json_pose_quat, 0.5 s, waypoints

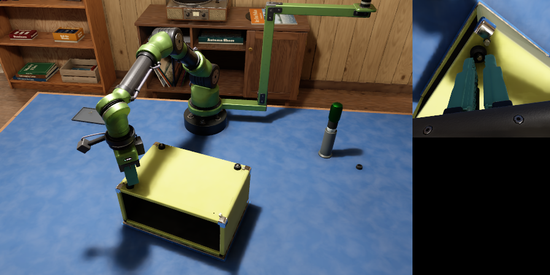R 510 -122 177, -5 3 -100, -86 -50 3, 12. Camera 1140 166 814, -78 -11 -61, -13 99 -1
{"arm": {"position": [0.510, -0.122, 0.177], "rotation": [0.001, 0.866, -0.499, -0.031], "gripper": 0.012}}

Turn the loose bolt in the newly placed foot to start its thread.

{"arm": {"position": [0.510, -0.119, 0.198], "gripper": 0.020}}
